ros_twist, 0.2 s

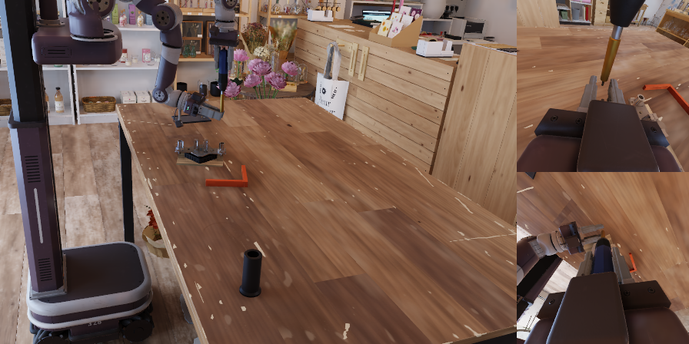R 496 -69 1070, 2 3 -100, 87 -50 0, 35. L 489 -66 888, 83 -50 -25, -51 -86 0, 24. Base. Camera -26 -1707 1426, 35 84 -40, 93 -36 7

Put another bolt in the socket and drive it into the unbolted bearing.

right_twist: {linear: {x: 0.000, y: 0.000, z: 0.005}, angular: {x: 0.00, y: 0.00, z: 0.00}}
right_gripper: {position: 0.024}
left_twist: {linear: {x: -0.025, y: 0.010, z: -0.008}, angular: {x: 0.02, y: 0.01, z: 0.00}}
left_gripper: {position: 0.024}
cmd_vel: {linear: {x: 0.000, y: 0.000}, angular: {z: 0.00}}
